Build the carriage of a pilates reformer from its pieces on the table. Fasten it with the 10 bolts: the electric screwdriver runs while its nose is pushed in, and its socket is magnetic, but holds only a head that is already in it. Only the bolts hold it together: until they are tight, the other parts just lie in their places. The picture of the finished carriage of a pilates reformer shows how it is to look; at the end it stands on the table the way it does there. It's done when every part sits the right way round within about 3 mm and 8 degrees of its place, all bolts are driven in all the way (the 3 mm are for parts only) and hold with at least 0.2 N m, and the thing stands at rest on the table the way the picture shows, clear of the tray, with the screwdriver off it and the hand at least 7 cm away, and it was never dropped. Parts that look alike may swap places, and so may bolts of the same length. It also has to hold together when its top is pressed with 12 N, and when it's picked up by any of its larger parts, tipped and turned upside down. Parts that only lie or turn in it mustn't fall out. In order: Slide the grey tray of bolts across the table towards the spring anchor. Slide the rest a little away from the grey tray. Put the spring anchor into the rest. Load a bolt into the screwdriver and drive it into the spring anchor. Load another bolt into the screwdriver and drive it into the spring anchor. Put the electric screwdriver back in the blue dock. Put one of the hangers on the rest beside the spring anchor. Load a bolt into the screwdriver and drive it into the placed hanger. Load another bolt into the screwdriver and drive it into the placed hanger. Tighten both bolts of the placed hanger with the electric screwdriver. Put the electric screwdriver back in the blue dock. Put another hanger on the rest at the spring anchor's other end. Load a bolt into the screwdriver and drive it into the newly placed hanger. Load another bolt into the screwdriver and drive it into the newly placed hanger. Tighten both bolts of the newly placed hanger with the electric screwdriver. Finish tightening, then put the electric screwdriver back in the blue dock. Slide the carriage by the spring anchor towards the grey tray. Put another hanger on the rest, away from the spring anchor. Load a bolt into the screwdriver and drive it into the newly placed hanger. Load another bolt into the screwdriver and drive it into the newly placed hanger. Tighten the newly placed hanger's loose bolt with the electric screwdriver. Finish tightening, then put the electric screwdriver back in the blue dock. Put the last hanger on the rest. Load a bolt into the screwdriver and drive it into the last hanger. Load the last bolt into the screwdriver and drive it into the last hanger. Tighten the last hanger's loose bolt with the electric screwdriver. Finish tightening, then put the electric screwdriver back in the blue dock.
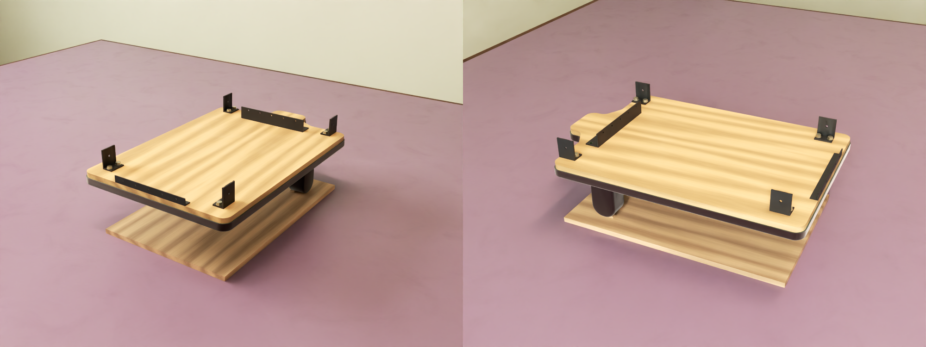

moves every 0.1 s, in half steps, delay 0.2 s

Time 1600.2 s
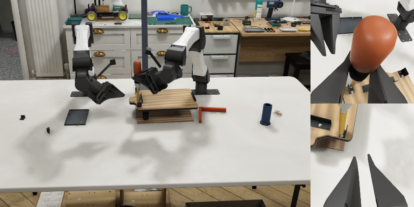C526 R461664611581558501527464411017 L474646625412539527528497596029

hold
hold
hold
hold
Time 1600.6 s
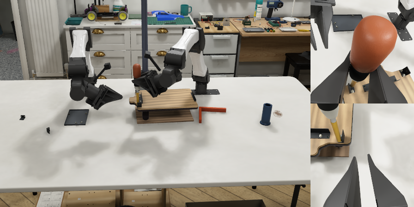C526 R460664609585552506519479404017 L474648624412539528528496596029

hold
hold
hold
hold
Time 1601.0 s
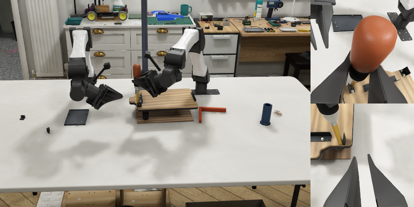C526 R460663609586551506519480404017 L474648624412539528528496596029

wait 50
R501496502502500499500 L497466502498502513500
R507492524487494505500 L500452507491502512500
R513492553474486511500 L500442512487502513500
R516494586459478517500 L501440513
R518498613443472525500 L502438515484502512500
R516506621427464529500 L502436515
R511524612419460532500
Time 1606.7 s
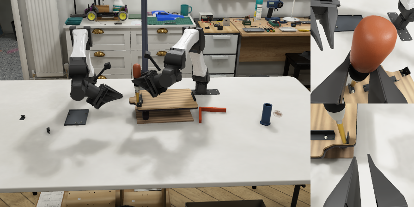C526 R461664616584554507524477406017 L473647624412539528528496596029

R503548587414458535500 L505438516482504513500
R500566551410458537500 L505438516479504512500
R499572510409458538500 L505440516478506513500
R505570469408460536500 L505440516478506513500
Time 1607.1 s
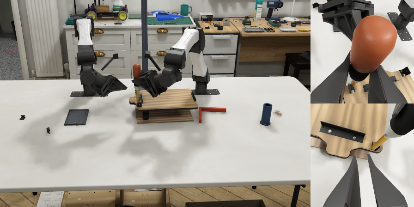C526 R464664632577563504540456420017 L473647624412539527528496596029

R512564430411462534500
R517556415421468531500
R517548418435474527500
R513540427452482521500
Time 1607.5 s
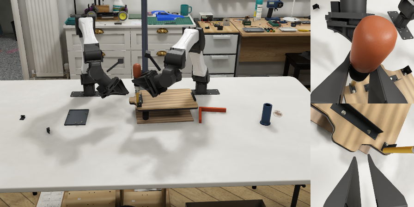C526 R465673635567574493560440448017 L474647625412539527529500596029

hold
hold
hold
hold
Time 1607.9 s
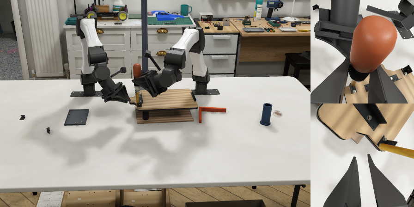C526 R467679627561577482571437469017 L474647625412539527530501595029

R506500478489496504500 L502440515486502511500
hold
hold
R506502483 L504440514
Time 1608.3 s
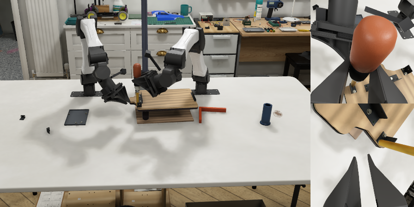C526 R467679626561577481572436471017 L474647625412539527530501595029

hold
hold
hold
hold
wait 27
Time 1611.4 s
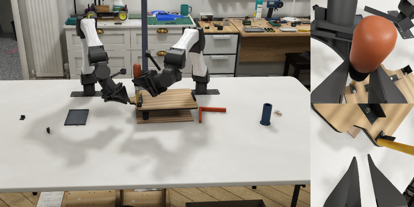C526 R467679625561577480572436472017 L474647625412539527530501595029

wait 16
L503442512490500511500
L502442511
L502440511
hold
L503438512
hold
hold
L504438511490500511500
hold
L503438512492500510500
hold
hold
hold
hold
hold
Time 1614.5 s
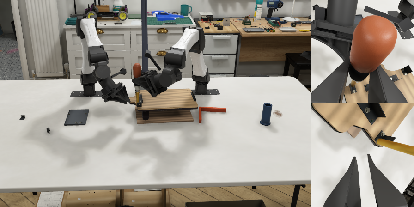C526 R467679625561577480572436472017 L474647625412539527530500596029

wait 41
L503440512
L502442511
L503440512490500511500
hold
L504438511
hold
hold
L503438512
L503438512489500509500
hold
hold
L503438512
hold
hold
hold
hold
hold
hold
hold
hold
hold
hold
hold
hold
hold
hold
hold
hold
hold
hold
hold
hold
hold
hold
hold
hold
hold
hold
hold
hold
hold
hold
hold
hold
hold
hold
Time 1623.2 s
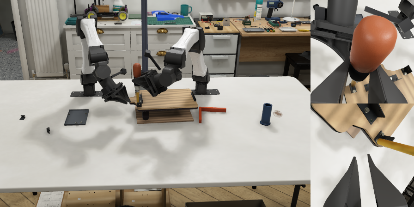C526 R467678625561577480572436473017 L474648625412540527529500596029

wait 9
L501452509492500510500
L497474502499502510500
L496488500501502509500
L496490498502502508500
L496492498
L495498496503502505500
L495506496504500502500
L496516493504500500500
L498532492505498492500
L500554488508498486500
L503576486508496479500
L506598487510496471500
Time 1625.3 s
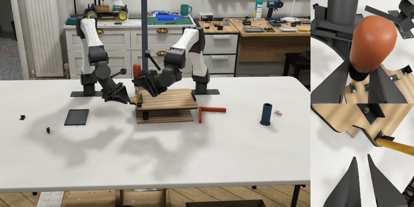C526 R467678625561577480572436473017 L474648625412540527529499596029

L506584490508496474500
L504542495502498485500
L502500503498500497500
L501462509493502509500
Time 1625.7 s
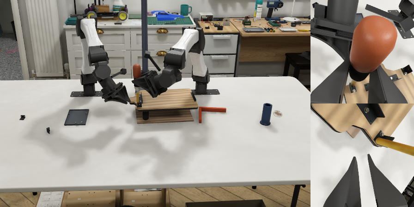C526 R467678625561577480572436473017 L474650624413541527529498596029

L501444513492502514500
L502436515490502515500
L502434515489502516500
hold
